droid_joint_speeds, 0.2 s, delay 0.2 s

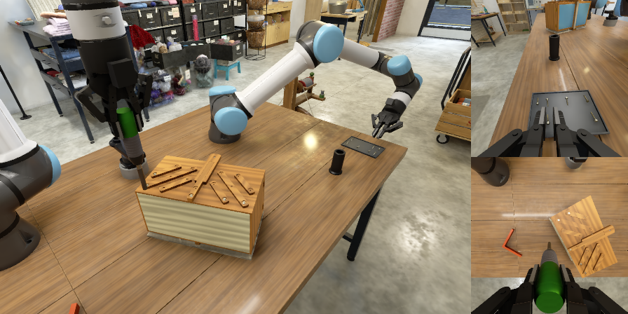R joints 23 -9 91 82 90 23, 394 -131 395, 1 0 -100, 0 100 0, 31. L joints -56 54 56 58 64 16, 600 784 65, -4 -83 -55, -100 7 -4, 10. Camera 855 -306 619, -58 58 -57, 72 70 -3

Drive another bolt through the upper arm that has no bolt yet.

[0.00, 0.00, 0.00, 0.00, 0.00, 0.00, 0.75, -0.02, 0.05, 0.02, 0.02, -0.04, 0.02, 0.88]
